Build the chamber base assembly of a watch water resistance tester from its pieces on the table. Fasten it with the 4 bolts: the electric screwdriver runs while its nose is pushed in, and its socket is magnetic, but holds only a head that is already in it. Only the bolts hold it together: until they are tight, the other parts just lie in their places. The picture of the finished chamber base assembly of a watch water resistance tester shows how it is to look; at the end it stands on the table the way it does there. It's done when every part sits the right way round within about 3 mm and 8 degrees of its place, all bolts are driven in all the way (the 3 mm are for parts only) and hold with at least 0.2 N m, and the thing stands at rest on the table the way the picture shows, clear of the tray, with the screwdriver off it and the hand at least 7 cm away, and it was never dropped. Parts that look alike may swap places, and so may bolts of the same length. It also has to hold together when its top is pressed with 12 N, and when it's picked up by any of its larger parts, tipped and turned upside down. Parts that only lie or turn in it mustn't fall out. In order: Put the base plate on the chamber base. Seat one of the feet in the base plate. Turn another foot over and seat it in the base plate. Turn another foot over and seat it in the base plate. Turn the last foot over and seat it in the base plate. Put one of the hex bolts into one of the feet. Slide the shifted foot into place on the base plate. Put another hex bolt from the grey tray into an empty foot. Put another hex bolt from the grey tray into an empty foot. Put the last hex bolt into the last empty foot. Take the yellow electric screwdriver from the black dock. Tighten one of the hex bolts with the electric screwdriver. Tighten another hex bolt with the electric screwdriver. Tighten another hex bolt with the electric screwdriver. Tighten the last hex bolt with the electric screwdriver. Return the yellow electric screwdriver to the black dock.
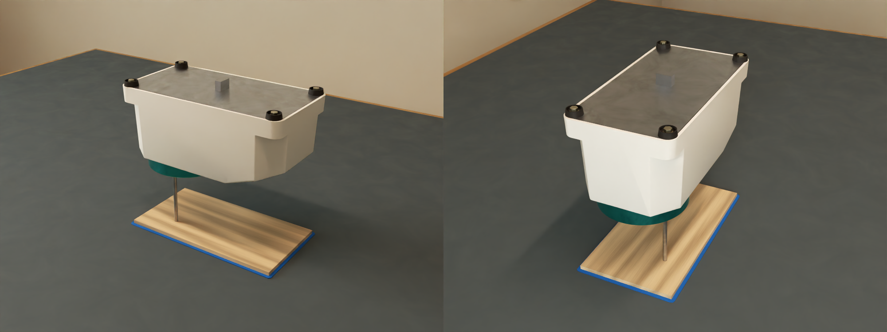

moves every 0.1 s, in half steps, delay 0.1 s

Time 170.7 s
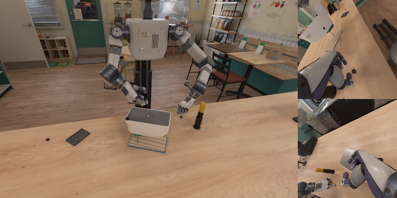C533 R504596414588534533516544412019t517523606i517571608m506544574r490540566l478539559e437617487 L563661456500600500586500551018t517476607i517430608m507456574r490460566l479461560e618598538

R533484527529520465500e488518538 L500518500
R523488521520514475500 L500508500
R516492514514510484500e499510522
R509494507509506491500
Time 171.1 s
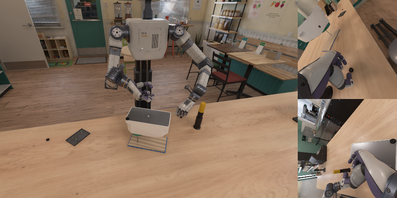C533 R510592418596510526517555418019t517523606i517571608m506544574r490540566l478539559e436620492 L563664456500600500587500549018t517476607i517430608m507456574r490460566l479461560e617599538

R503498504503502495500 L500500500
hold
hold
hold
